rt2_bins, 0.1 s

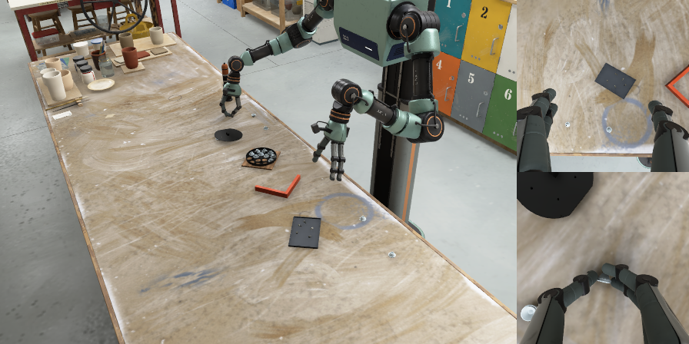R 445 -541 26, 30 13 -95, 65 -76 10, 11, tips 0 -16 146, 12 7 146, -12 18 147. L 502 358 257, 36 10 -93, -14 -98 -16, 126, tips 0 75 145, 12 -74 147, -12 -74 147. Base. Camera 1210 1394 1108, -35 -75 -57, -89 46 -6

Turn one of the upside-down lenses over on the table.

0 128 128 128 133 115 130 239 128 128 128 128 128 128 128 128 128 128 128 128 128 128 128 0 128 128 128 128 128 128 128 128 128 128 128 128
